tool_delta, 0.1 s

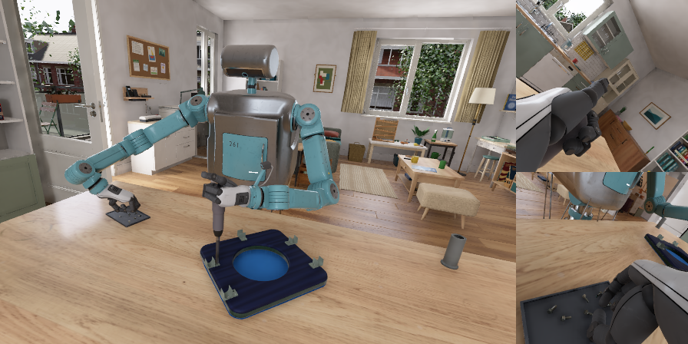R -469 478 876, 2 96 27, 100 -3 4, 0, tips 18 36 106, 19 58 108, 7 43 74. L -141 244 619, -95 -9 31, 31 5 95, 0, tips 65 -95 79, 22 -33 67, 5 -29 62. Base. Camera 497, 2 30 95, 100 -7 0

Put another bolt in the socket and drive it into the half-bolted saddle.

R500500500500500500501t500500500i500500500m500500500 L501500500500500500500t498499500i500497495m500495495 B500500500
